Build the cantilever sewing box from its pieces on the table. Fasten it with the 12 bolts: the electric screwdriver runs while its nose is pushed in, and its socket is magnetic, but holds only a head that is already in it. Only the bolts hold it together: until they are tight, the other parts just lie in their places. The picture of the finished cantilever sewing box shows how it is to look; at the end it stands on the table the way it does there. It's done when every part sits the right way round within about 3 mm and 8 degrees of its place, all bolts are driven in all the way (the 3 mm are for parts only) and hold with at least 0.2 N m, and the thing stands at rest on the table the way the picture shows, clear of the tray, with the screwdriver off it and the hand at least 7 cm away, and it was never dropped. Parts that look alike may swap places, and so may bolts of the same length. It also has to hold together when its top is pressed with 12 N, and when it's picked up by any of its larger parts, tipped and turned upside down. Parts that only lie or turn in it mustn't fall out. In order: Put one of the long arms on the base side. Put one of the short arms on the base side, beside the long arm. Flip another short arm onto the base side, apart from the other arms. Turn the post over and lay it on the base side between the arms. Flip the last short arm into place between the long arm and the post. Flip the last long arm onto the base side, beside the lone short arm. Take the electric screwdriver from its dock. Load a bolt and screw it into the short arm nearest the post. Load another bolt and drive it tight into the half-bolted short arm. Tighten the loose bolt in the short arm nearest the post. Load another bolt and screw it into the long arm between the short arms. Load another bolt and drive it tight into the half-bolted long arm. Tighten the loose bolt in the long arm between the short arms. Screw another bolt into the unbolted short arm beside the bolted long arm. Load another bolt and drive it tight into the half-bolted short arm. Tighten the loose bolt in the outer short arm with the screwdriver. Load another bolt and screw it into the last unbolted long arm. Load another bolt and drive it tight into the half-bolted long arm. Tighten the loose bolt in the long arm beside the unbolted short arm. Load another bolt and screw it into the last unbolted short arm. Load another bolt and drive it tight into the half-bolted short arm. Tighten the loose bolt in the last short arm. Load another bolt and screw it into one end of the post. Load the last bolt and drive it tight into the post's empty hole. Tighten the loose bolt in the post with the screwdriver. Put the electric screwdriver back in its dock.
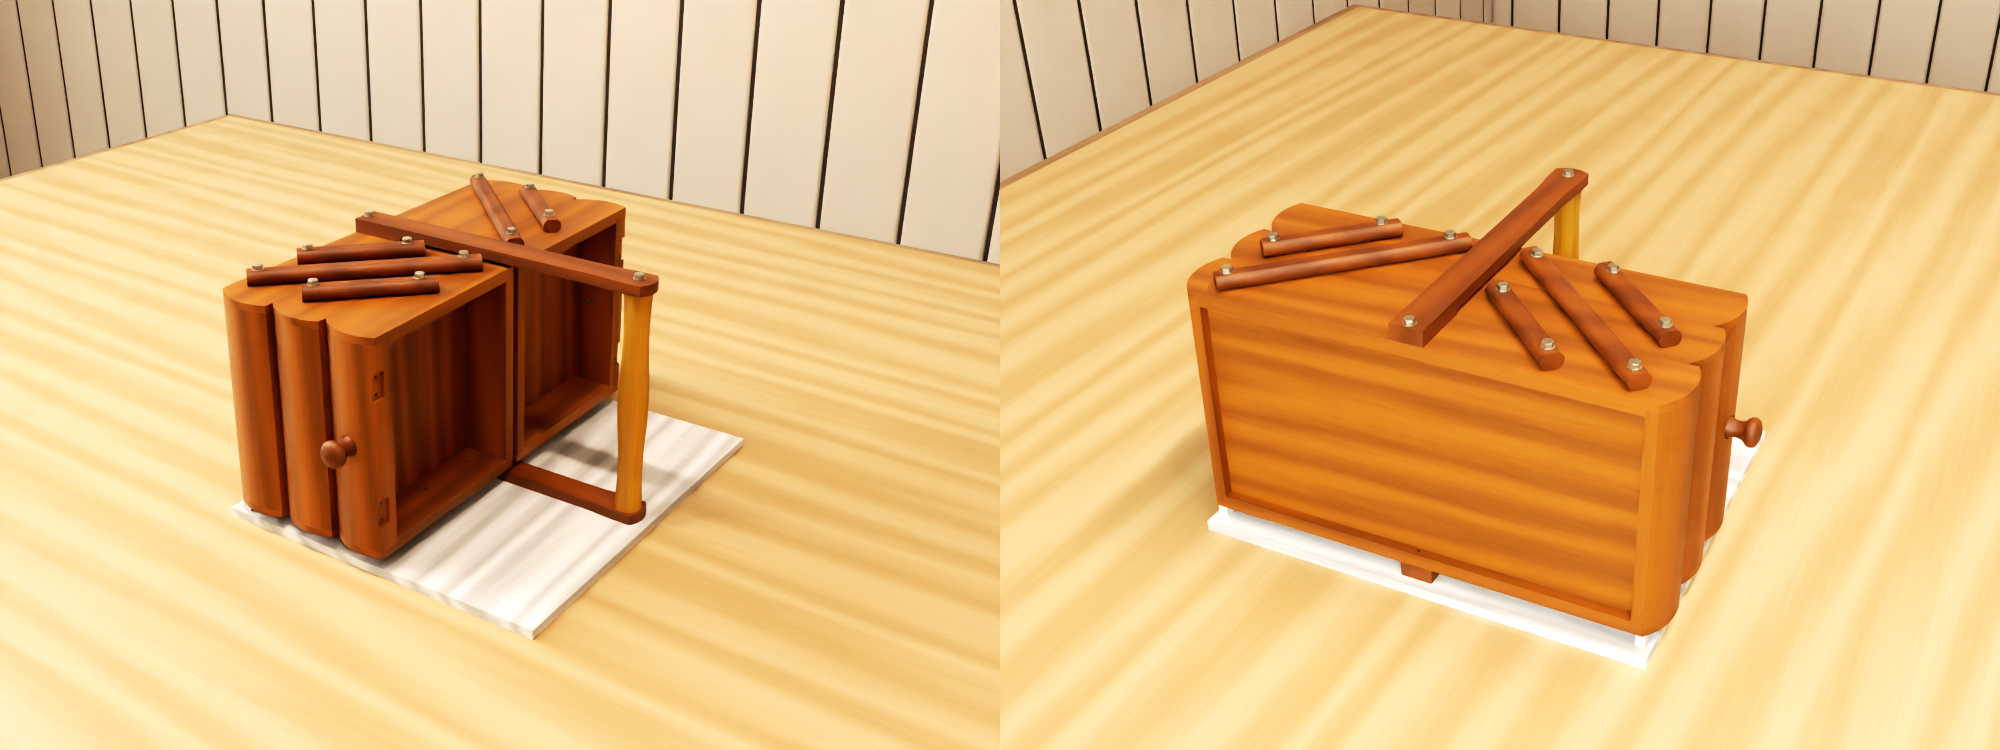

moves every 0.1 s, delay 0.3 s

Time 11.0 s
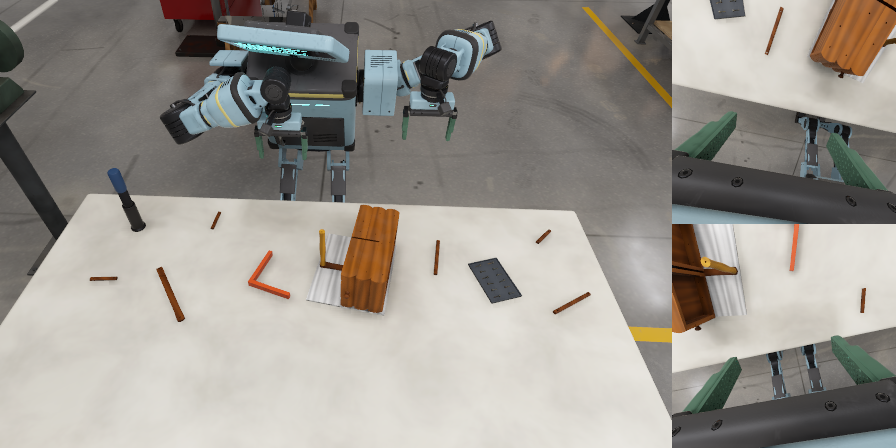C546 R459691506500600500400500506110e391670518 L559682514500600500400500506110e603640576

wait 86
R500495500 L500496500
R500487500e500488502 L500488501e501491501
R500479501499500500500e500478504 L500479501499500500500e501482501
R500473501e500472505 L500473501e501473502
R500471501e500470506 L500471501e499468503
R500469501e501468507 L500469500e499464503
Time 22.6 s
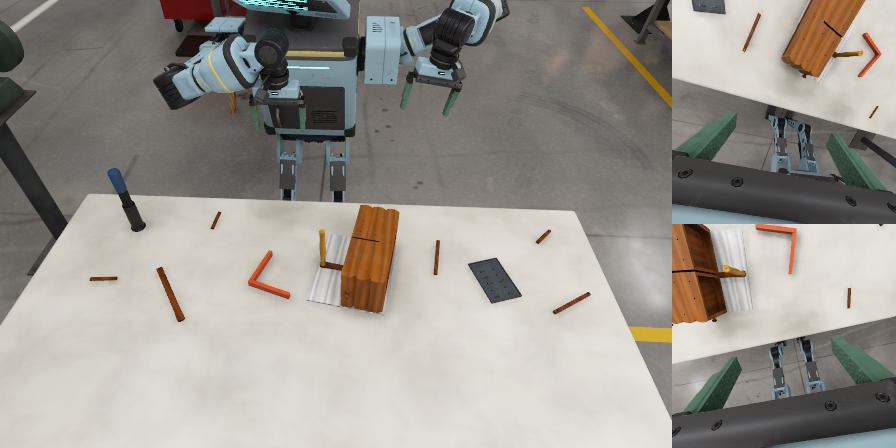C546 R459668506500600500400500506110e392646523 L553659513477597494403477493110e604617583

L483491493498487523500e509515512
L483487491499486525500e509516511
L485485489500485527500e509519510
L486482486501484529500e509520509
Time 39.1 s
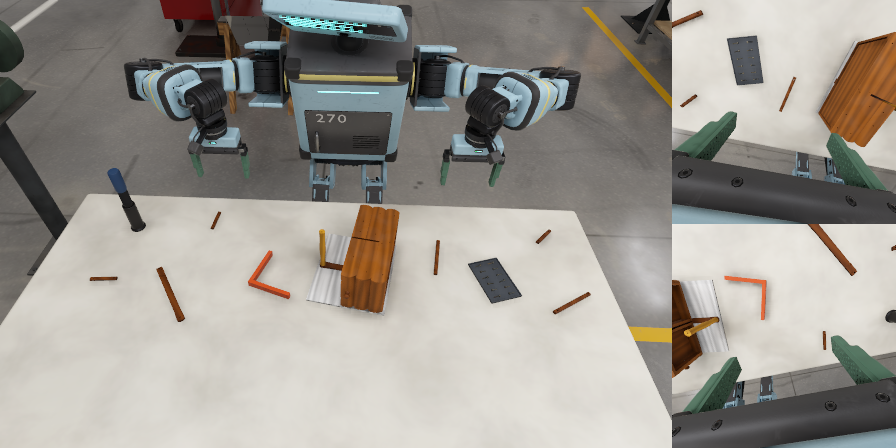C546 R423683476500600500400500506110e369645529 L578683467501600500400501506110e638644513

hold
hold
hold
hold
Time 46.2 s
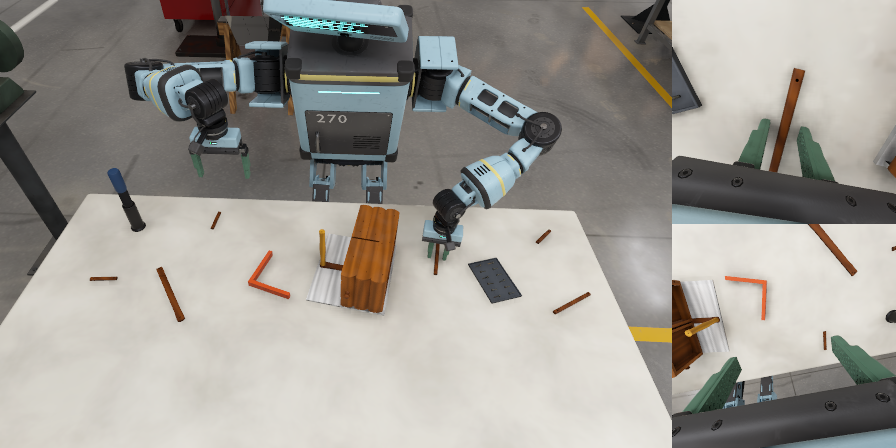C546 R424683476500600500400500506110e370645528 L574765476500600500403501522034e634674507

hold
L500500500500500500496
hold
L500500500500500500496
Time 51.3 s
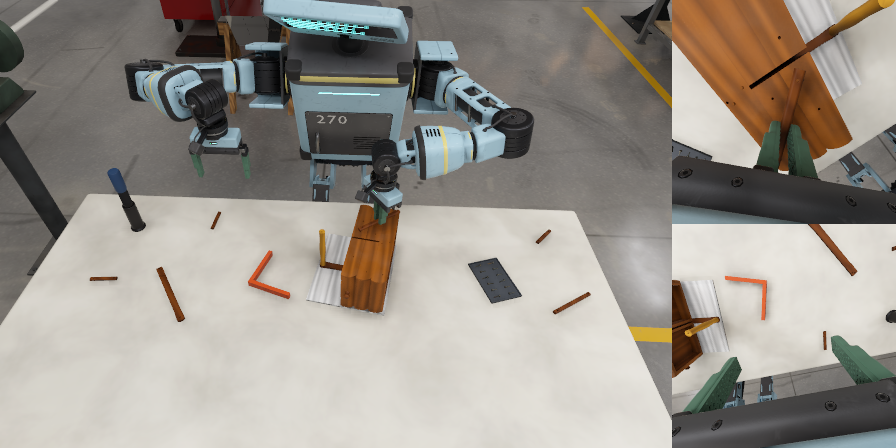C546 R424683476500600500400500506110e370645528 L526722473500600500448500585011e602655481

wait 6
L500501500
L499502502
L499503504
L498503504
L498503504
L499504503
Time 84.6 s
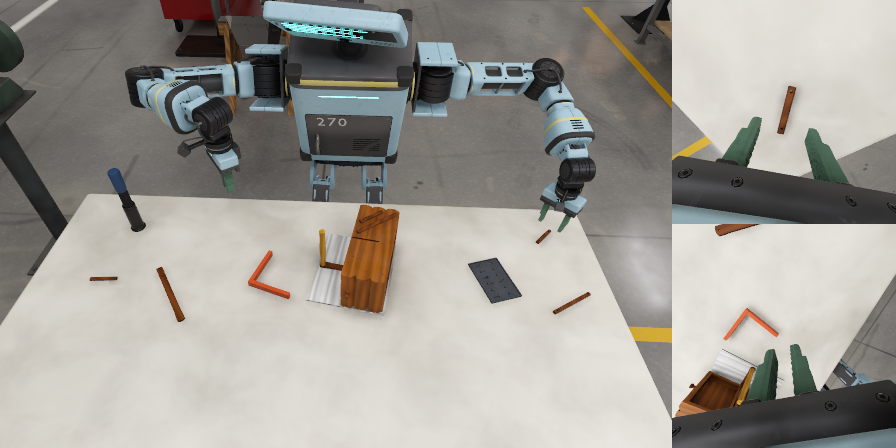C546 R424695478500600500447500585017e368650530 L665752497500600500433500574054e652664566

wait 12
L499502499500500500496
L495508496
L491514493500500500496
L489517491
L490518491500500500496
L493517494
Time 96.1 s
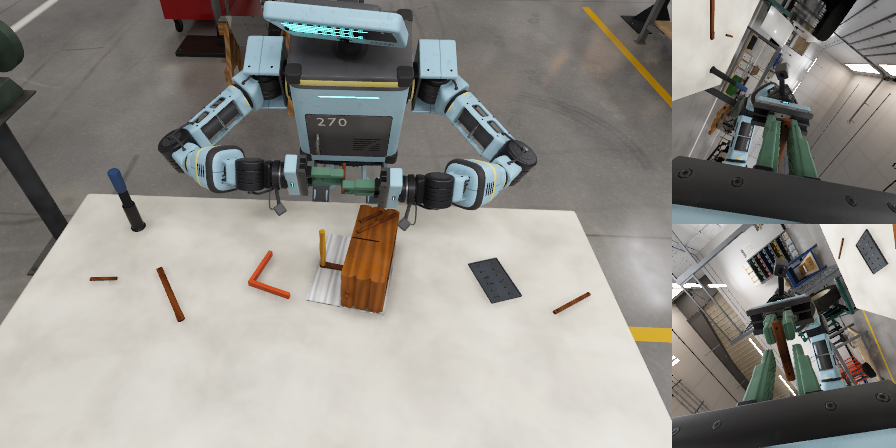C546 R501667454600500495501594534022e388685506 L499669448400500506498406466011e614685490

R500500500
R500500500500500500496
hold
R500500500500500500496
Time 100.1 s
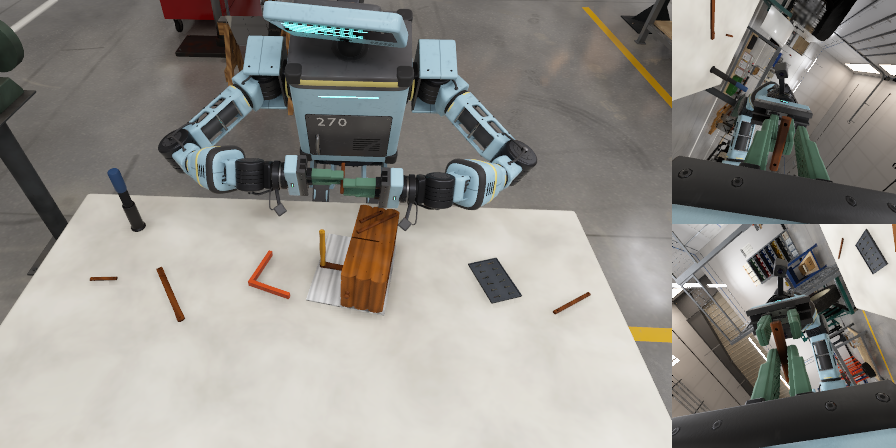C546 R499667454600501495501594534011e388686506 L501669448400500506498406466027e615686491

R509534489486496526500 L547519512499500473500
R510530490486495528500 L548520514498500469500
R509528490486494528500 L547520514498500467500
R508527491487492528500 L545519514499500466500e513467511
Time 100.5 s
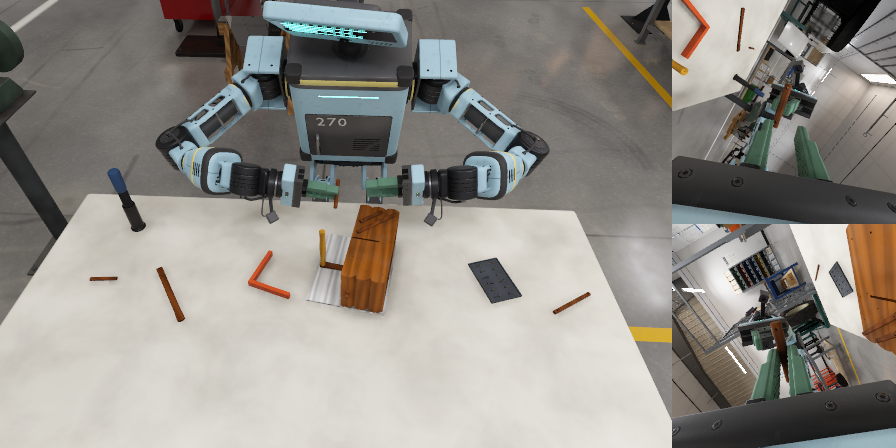C546 R497678450598520495481595524011e388682505 L516673451402518505481407467027e626681498

R506526491488490528500e527469479 L544518513499500466500
R506525492489489528500 L545517513499501466500
R506523492490488528500 L546516514498501466500
R506526493492487528500 L549518515498500466500
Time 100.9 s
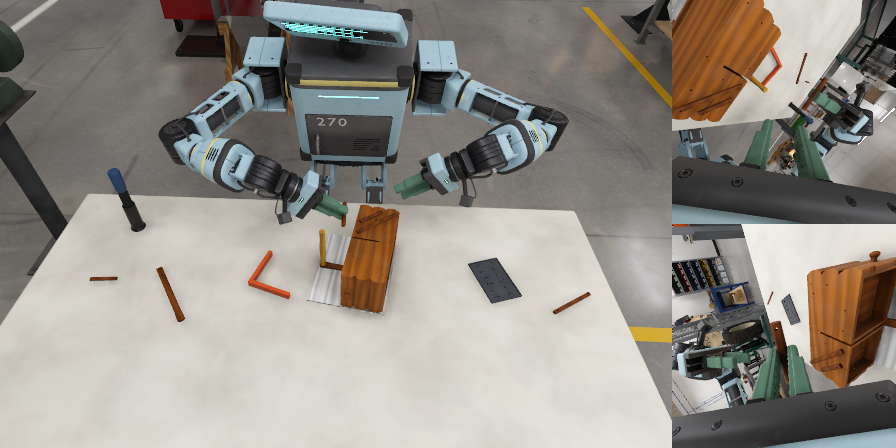C546 R501691446582557496443582501011e396670495 L536682456421561504441425469027e635666505

R506524493492486528500 L551517515498500467500
R507525493494485528500 L548515515499500471500e504489507
R507526492496485528500e555486487 L543513514500501475500
R507528491497485526500 L535510512500501482500
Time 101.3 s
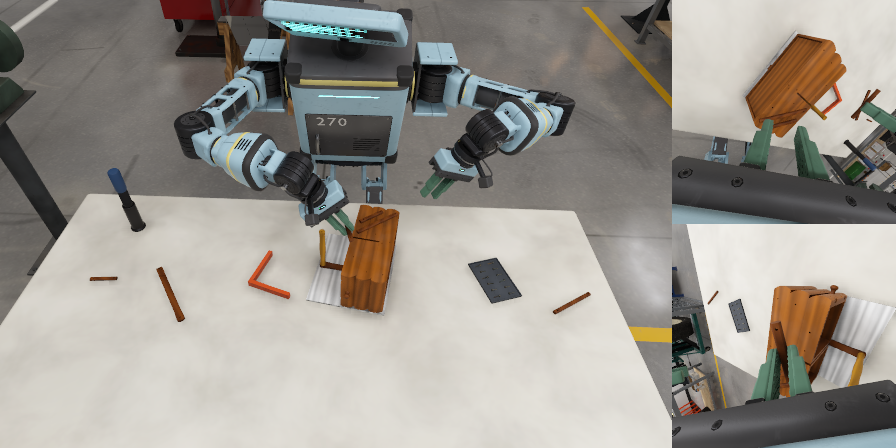C546 R504702442553585498417551477011e411659487 L556689462460592501412462470027e637658508

R507528491498486523500 L525507509500501489500
R506527495500491515500 L514504505500500494500
R504522498500496507500
R501513499
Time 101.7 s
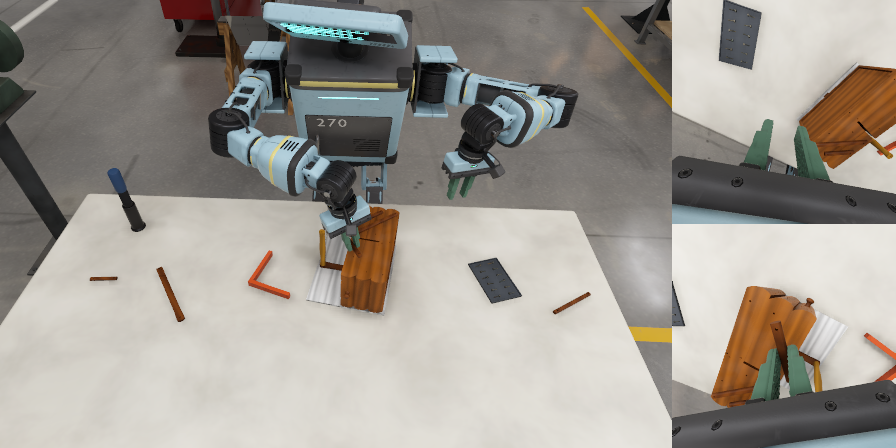C546 R507713439515599499412513455011e434654481 L575695468495600500404495471027e640655512

hold
hold
R500500500
hold
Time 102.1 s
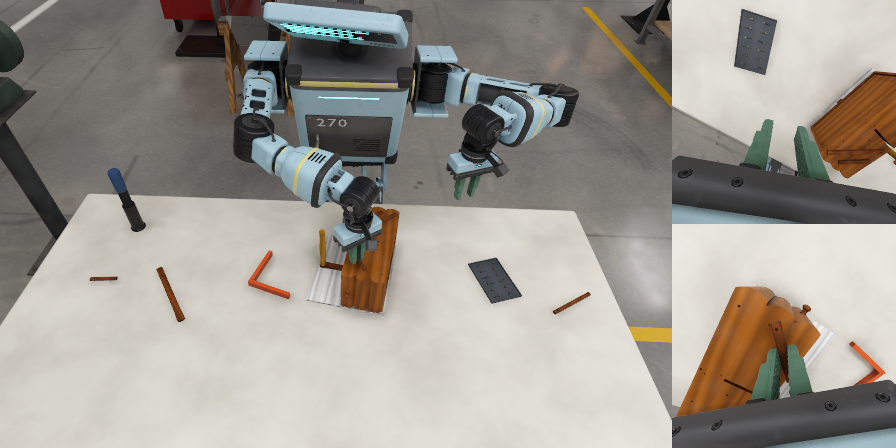C546 R509722437500600500415500447011e445658480 L579696469500600500404500471027e640655514

hold
hold
hold
hold
hold
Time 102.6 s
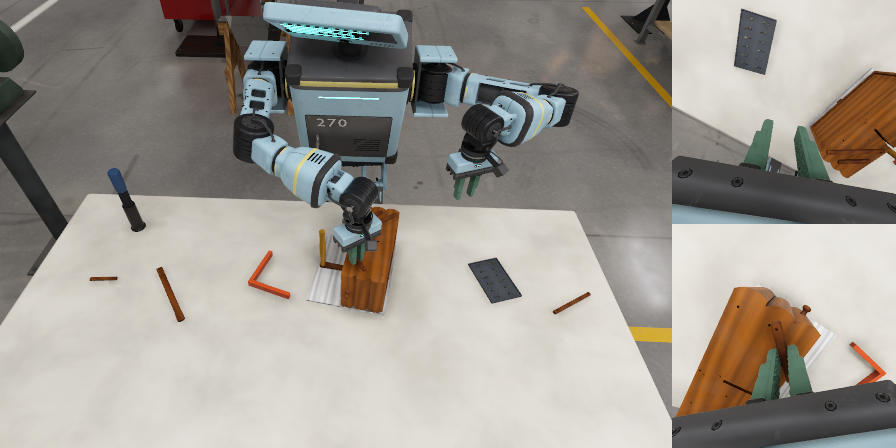C546 R509722437500600500415500447011e445658480 L579696469500600500404500471027e640655514

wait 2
R501501501
R503502502501500501500
R504503503
R504503503
R503504502
R503504502
R502505501
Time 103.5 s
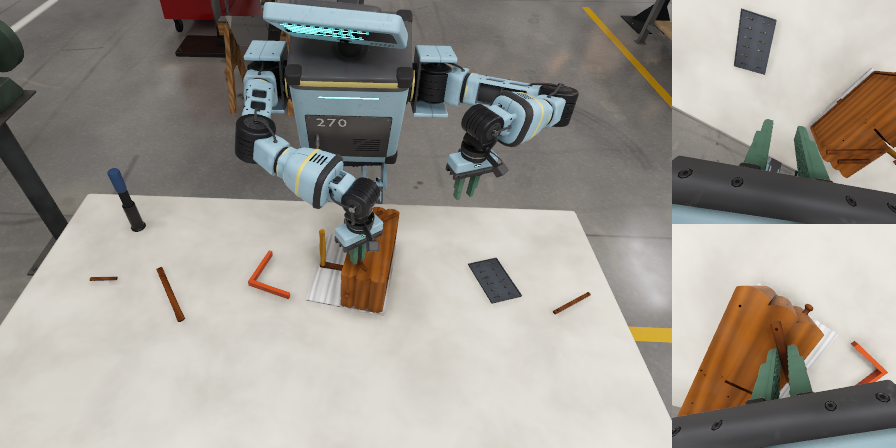C546 R510723438500600500415500448011e446658480 L579696469500600500404500471027e640655514

R501505501
R500504500
R499503500
R499503500
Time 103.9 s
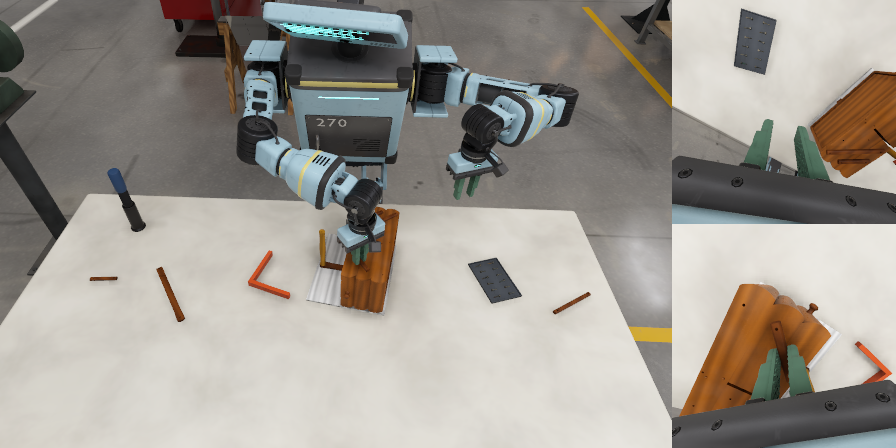C546 R511725439499600500415500447011e447659480 L579696469500600500404500471027e640655514

R500503500
hold
R500502500
R500503500
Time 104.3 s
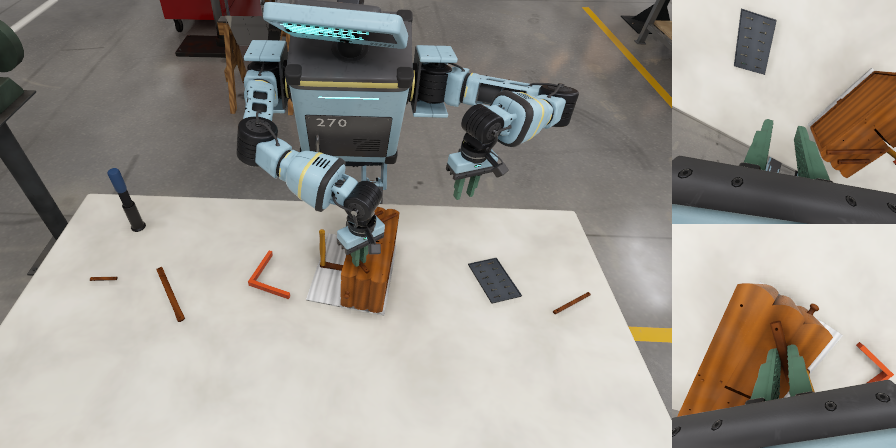C546 R511726439499600500415500447011e447660480 L579696469500600500404500471027e640655514

R500500500
hold
hold
hold
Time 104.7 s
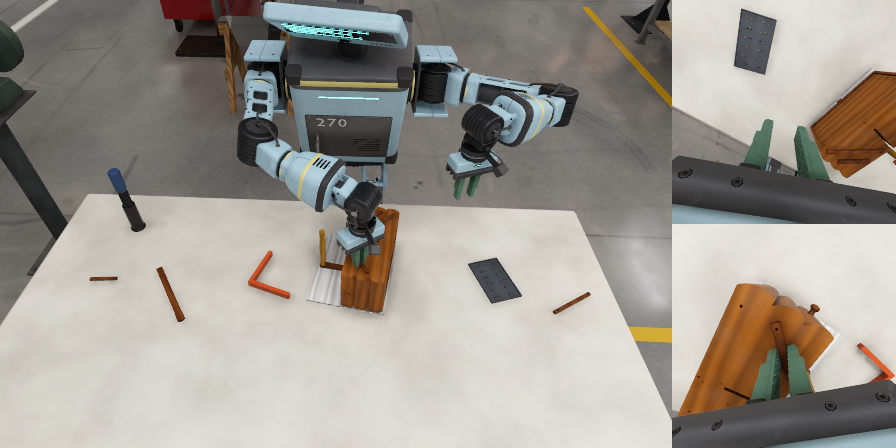C546 R511727439500600500415500447011e447660480 L579696469500600500404500471027e640655514

hold
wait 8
R500500500500500500506
hold
hold
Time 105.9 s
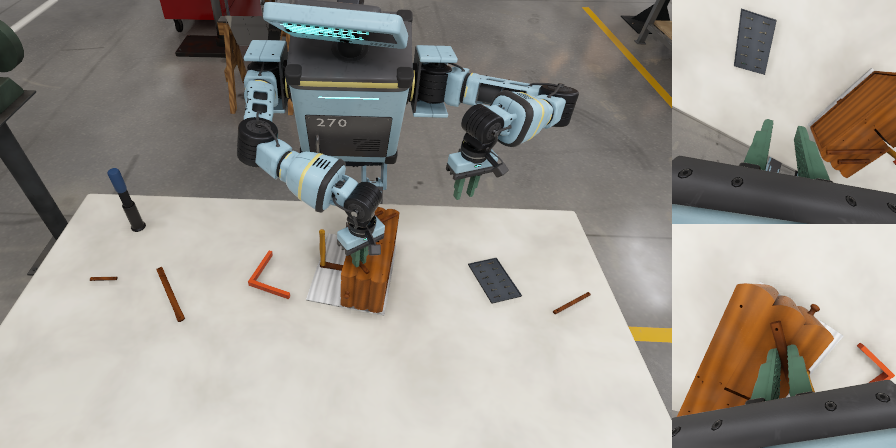C546 R511727439500600500415500447011e447660480 L579696469500600500404500471027e640655514

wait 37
R500499500
R500494500
R499488500
R494485500
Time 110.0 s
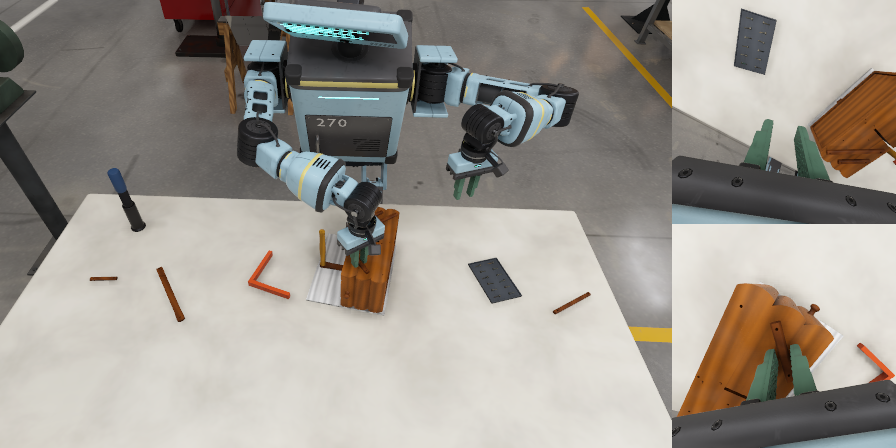C546 R511727439500600500415500447017e447660480 L579696469500600500404500471027e640655514

R487485501
R476488502
R464492504
R455496505e456493505
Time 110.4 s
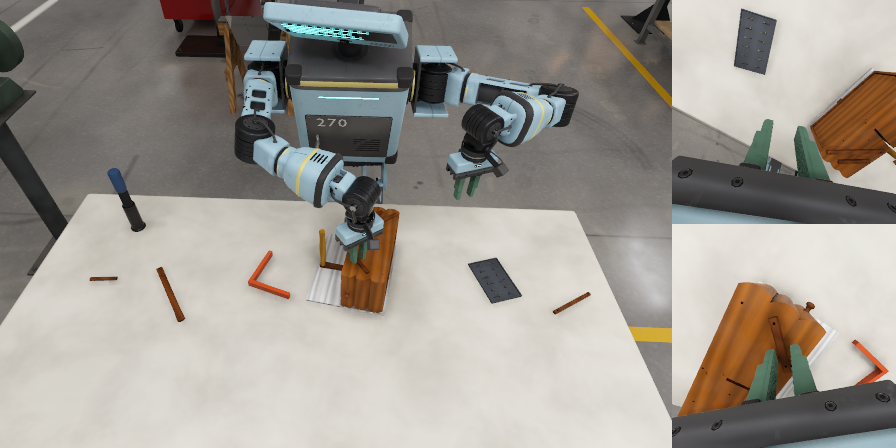C546 R509722439499600500415500448017e446658480 L579696469500600500404500471027e640655514

R451498506500500500504
R450500506
R450502506501500500504e456498512
R450502505
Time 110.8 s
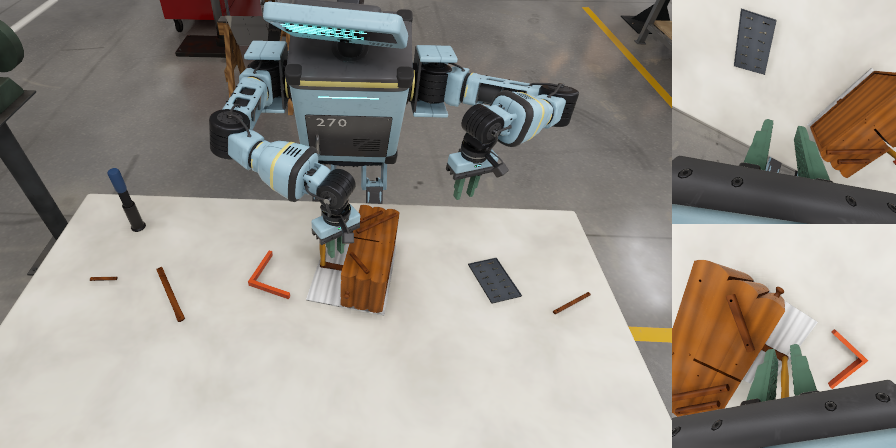C546 R493719441500600500415500448017e431655482 L579696469500600500404500471027e640655514

R450503505500500500506
R451503505
R451504506500500500506e464500520
R451503506
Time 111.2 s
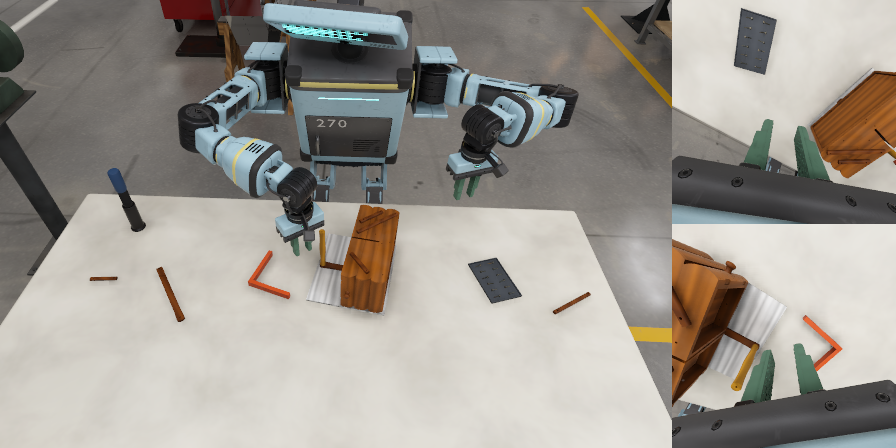C546 R471720443500600500415500447030e411654487 L579696469500600500404500471027e640656513

R451503505501500500505
R451504505
R450505506500501501505e472501525
R449505506
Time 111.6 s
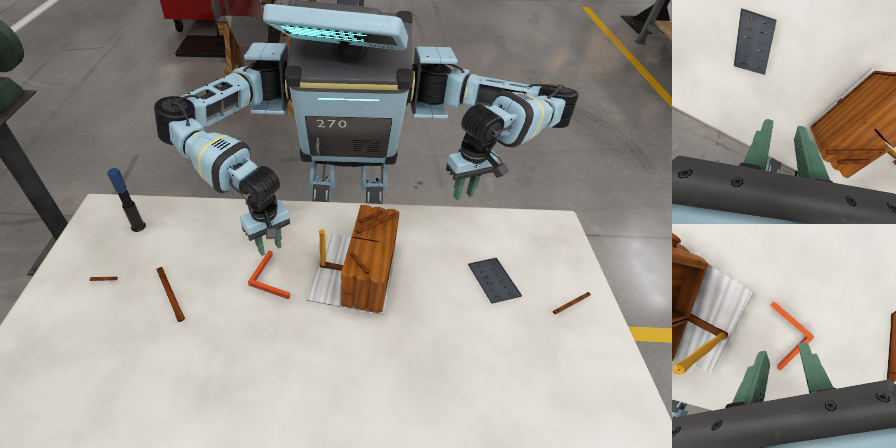C546 R450721446500600500415500447042e395655496 L579696469500600500404500471027e640656513

R449505505500500500504
R449506505
R450505504500500500503e481502524
R450505504
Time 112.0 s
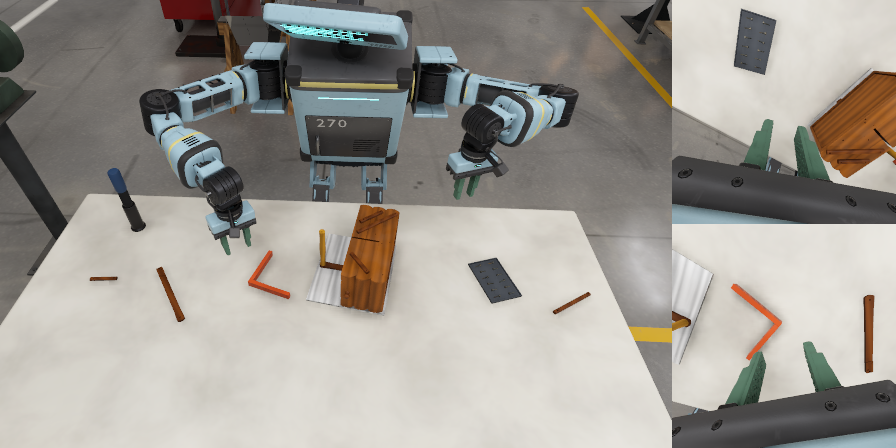C546 R428723448500600500415500448051e382656507 L579696469500600500404500471027e640656513

R451504504
R451505505
R451506505e489502519
R450506505
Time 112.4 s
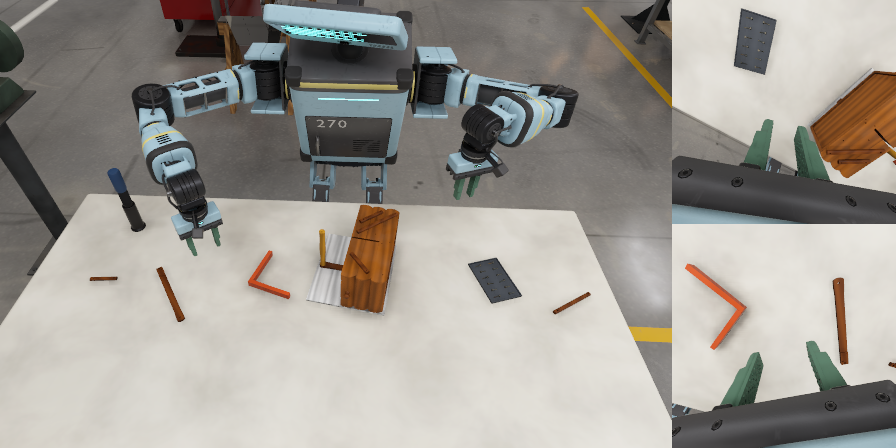C546 R406725450500600500415500448054e374658518 L579696469500600500404500471027e640656513

R451505505
R454507506
R459508505e496502509
R469508504
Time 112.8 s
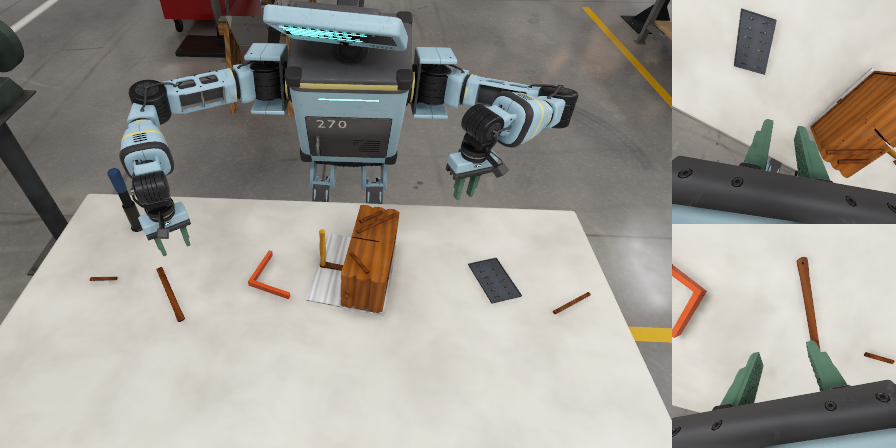C546 R384727452500600500415500448054e369660526 L579696469500600500404500471027e640656513

R479508503
R489506501
hold
hold
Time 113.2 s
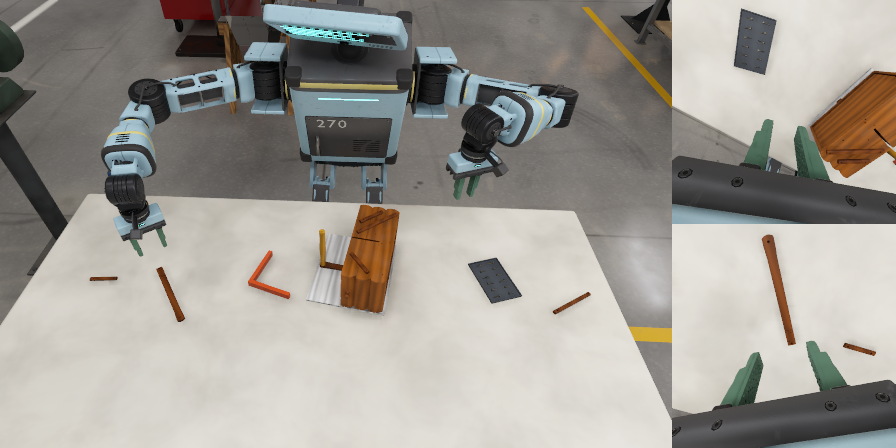C546 R369731454500600500415500448054e367661530 L579696469500600500404500471027e640656513

hold
hold
hold
hold
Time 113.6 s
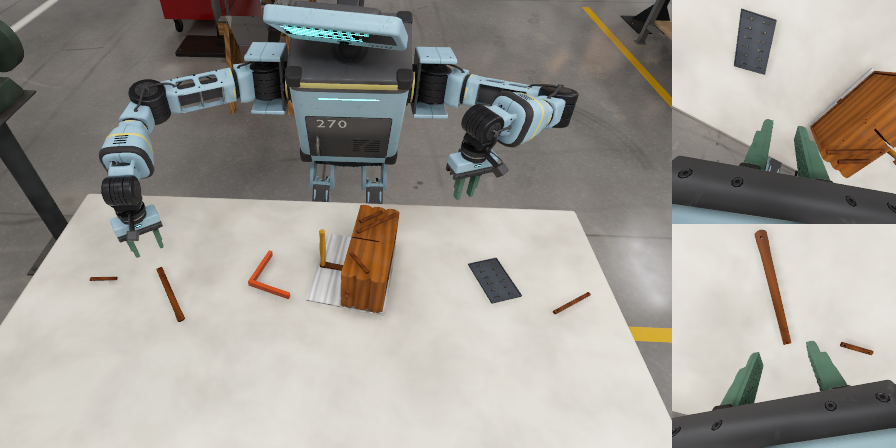C546 R367732454500600500415500448054e367662530 L579696469500600500404500471027e640656513

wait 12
R502503498
R505509493
R508516487500500500497
R511521482500500500507
R514523479500500500506
R515525477499500500506
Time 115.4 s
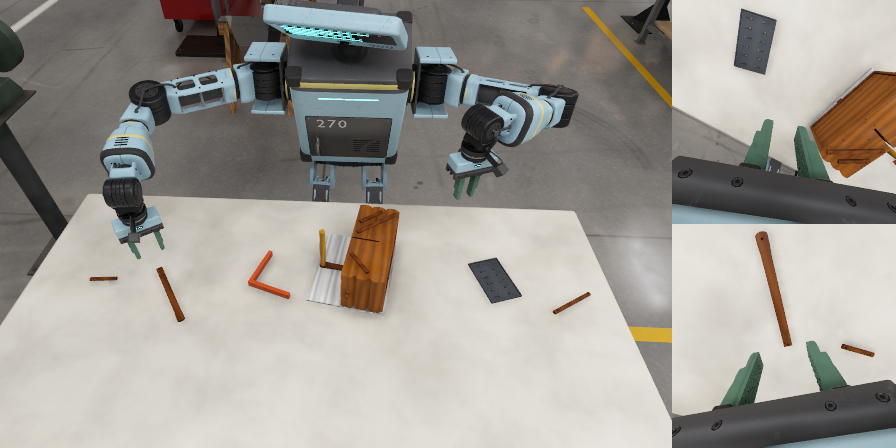C546 R368734453500600500415500448054e367662529 L579696469500600500404500471027e640656513

R515525478499500500506
R514525478500500500506e521511474
R514525478500500500506
R514525479499500500506
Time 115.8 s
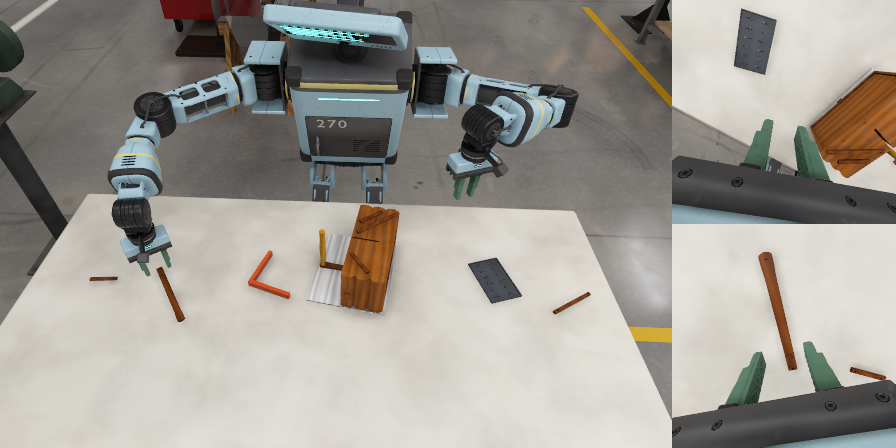C546 R373743444500600500415500448047e373667519 L579696469500600500404500471027e640656513

R512524483499500500506
R509518485499500500506
R507516489500500501506
R505515492500500501507
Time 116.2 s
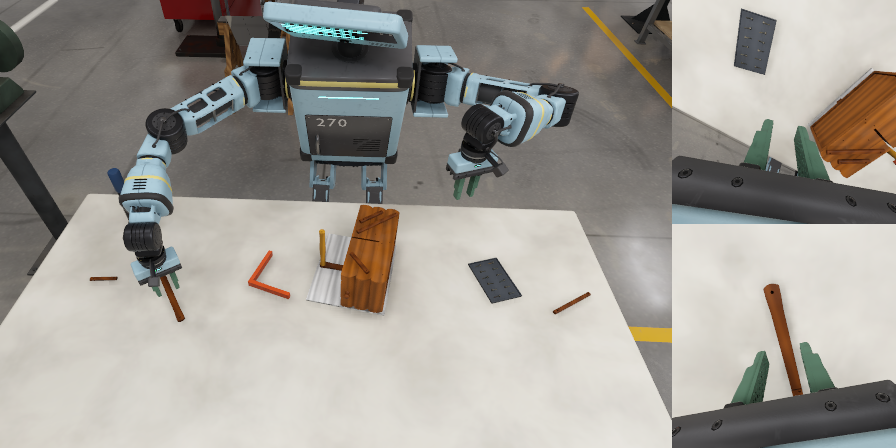C546 R380755435501600500415501448039e382673508 L579696469500600500404500471027e640655514

R504513494
R502512497
R501508498
hold
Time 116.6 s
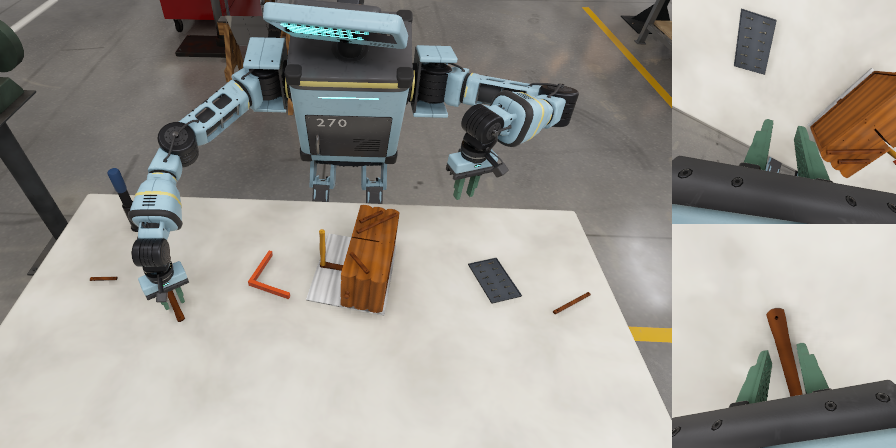C546 R383762430500600500415500448032e390678502 L579696469500600500404500471027e640655514

hold
R500500500500500500496
hold
R500500500500500500496
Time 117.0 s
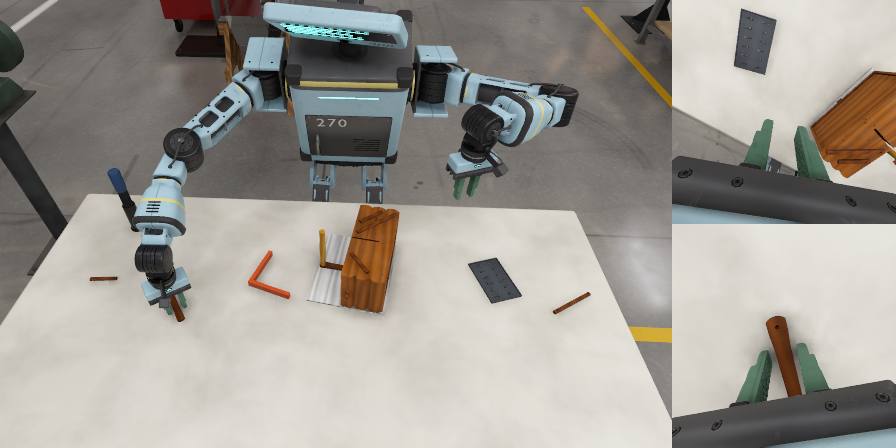C546 R383765429500600500415500448032e393681500 L579696469500600500404500471027e640655514

hold
R500500500500500500496
R500500500
R500500500500500500496
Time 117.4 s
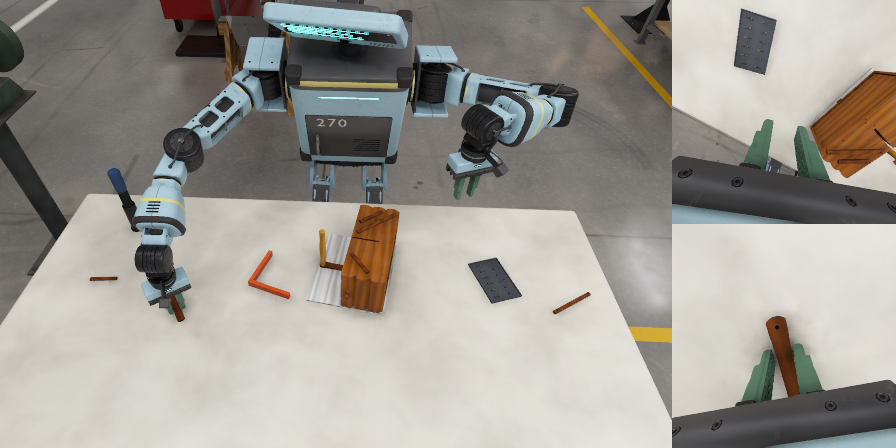C546 R383766429500600500415500448024e393681500 L579696469500600500404500471027e640655514

hold
R500500500500500500496
hold
hold
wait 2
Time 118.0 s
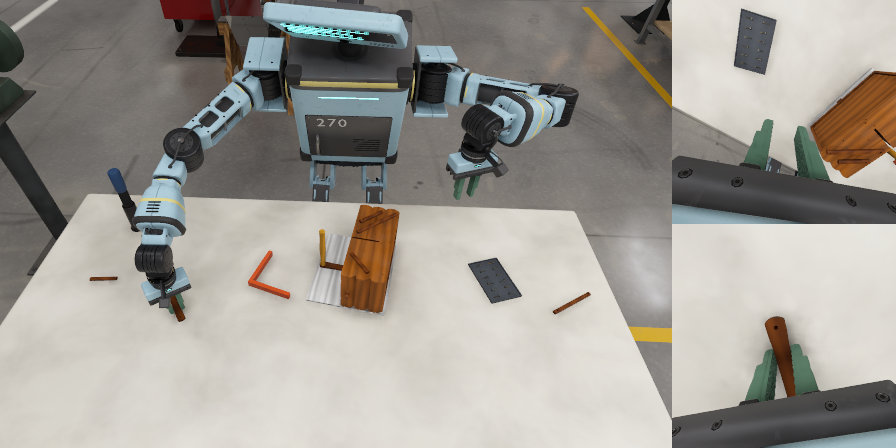C546 R383765429500600499415500448019e393681500 L579696469500600500404500471027e640655514

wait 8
R501496500 L500500500500500500513
R504487501
R511477502500501498500
R521470504500503494500e485479508
R530466505500505491500
R536465506501507488500
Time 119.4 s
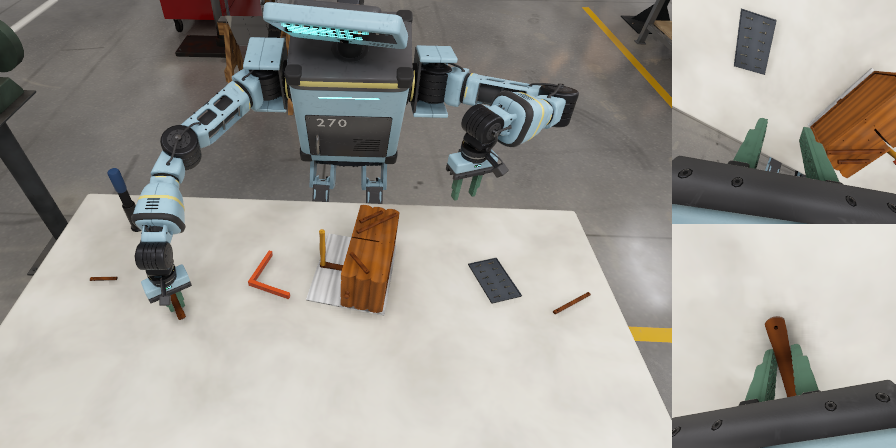C546 R385762429500600499415500448019e391679501 L579696469500600500404500471040e640655514

R540466507501509486500
R541466506501509484500
R541467507502509483500e491491508
R540469506503509483500
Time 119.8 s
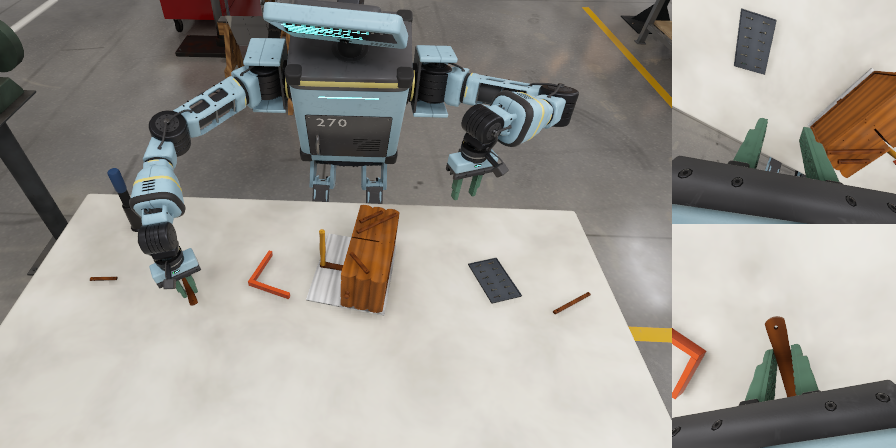C546 R398747431514599499411512456019e385671505 L579696469500600500404500471040e640655514

R538471506503509483500
R537472506503509483500
R535472506504509483500
R534473506505508483500e496498505
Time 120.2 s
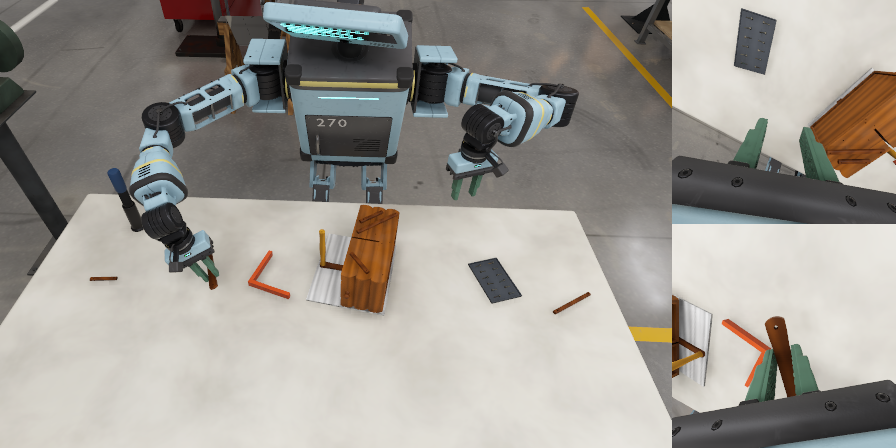C546 R416733434537593498412535469019e380667509 L579696469500600500404500471040e640655514

R534474506505508483500 L497498499500500501500
R534474505505508483500 L490493497500500504500
R533474505506507483500 L479488494500500509500
R532474505506506483500 L468486491501500515500
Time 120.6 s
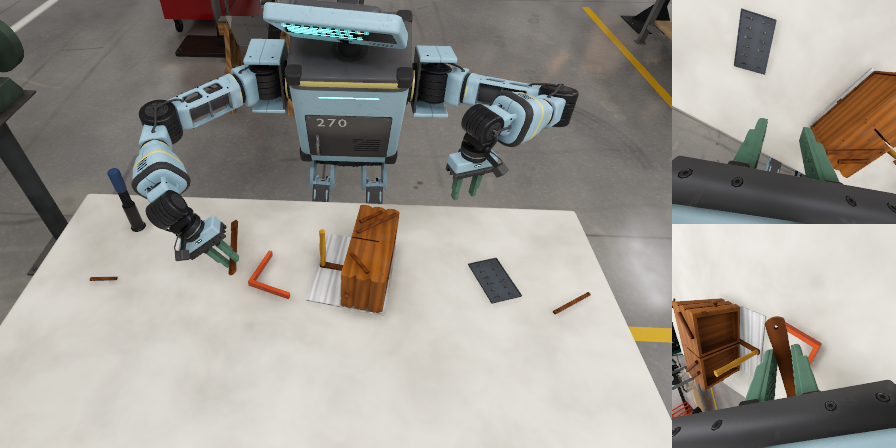C546 R431721437559581497420557483019e378667512 L579696469500600500404500471040e640655514

R533474506506506483500 L459485490502500522500
R533474506507506484500e499501502 L455484489502500529500
R534473506507506484500 L454484489501500532500
R534472506507505483500 L455484489501500533500
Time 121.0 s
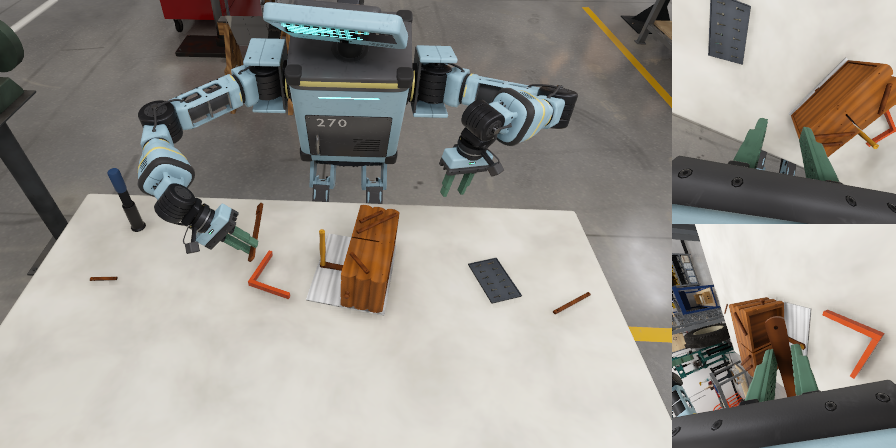C546 R445710439576564496436576496019e377668513 L568690466483599501406484471040e638655510

R535473506508504483500e502513499 L457483490501500533500e501513500
R535471506508504483500e505521498 L458482490501500534500
R537469506508503483500e508526497 L459482490502500534500
R539468506508503483500e511528494 L459481489502500534500
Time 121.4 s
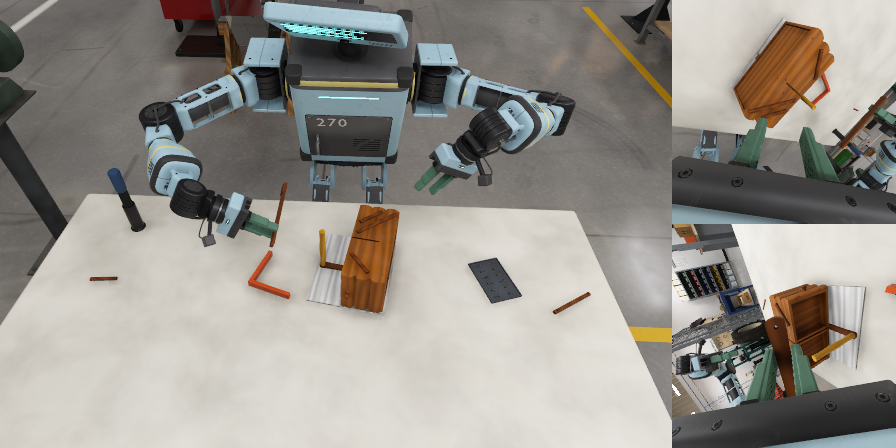C546 R460698442589544495456589510019e377670514 L548683462441581503423444470040e637659509

R541469506509502483500e515529492 L458482489501500533500
R542468507508502484500e518526490 L455481489501499533500
R541468507507501486500e520521488 L455481489501499530500e475544482
R540473506506501488500 L458485491501500525500e469550481
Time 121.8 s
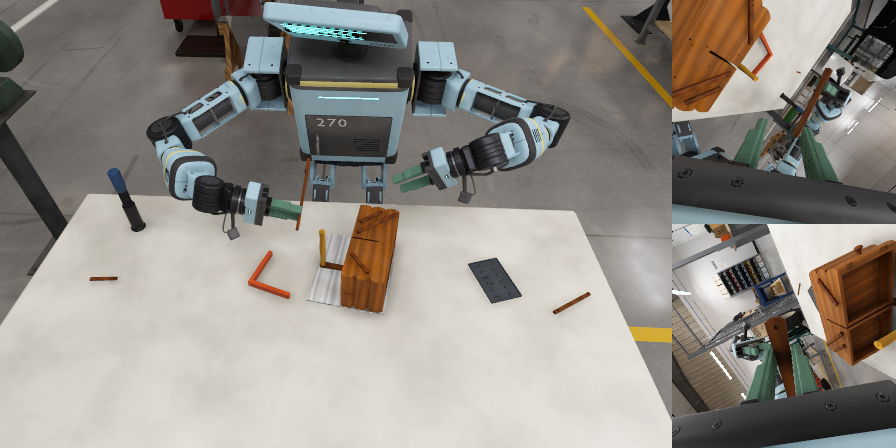C546 R477685444597522495480595523019e380679512 L530675458410543506458415468040e636666507

R535477504505501491500 L464489494501500517500e470540484
R528485503503500495500 L472494498501500508500
R519492502 L481497499500499503500
L491499500
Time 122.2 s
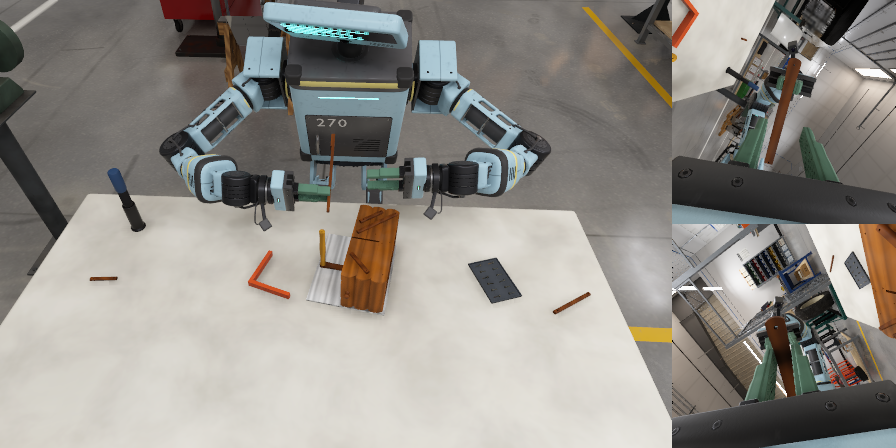C546 R494672447600503494499594533019e388688507 L512668454400504506494406466040e626683499

R502500500
hold
hold
hold
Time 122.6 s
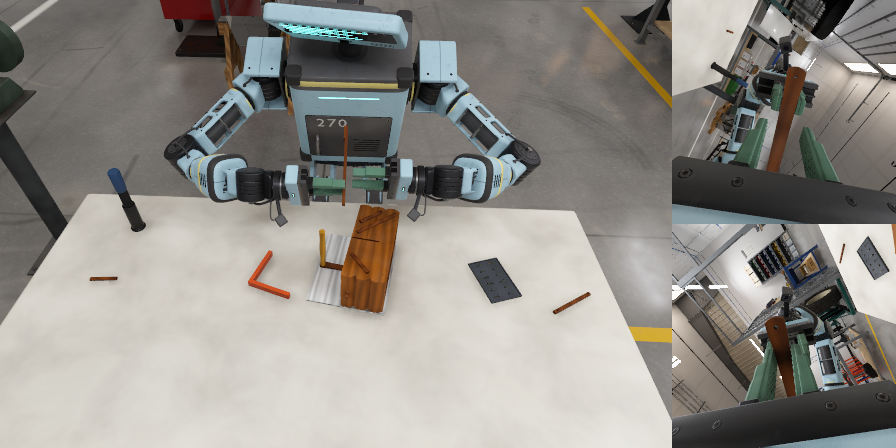C546 R501669447600500494502594535019e392688503 L505666453400500505498406466040e619689495

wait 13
L497500500500500500496
L492500500
L488500500500500500496
L486500499
L488500500501500501496
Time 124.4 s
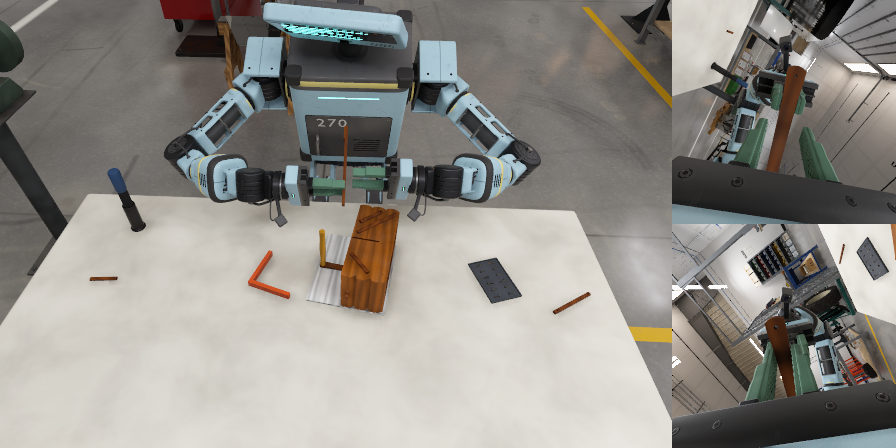C546 R501669447600500494502594535019e392688503 L505667453400500505498406466036e619689495

L494500500
L498500500
hold
hold
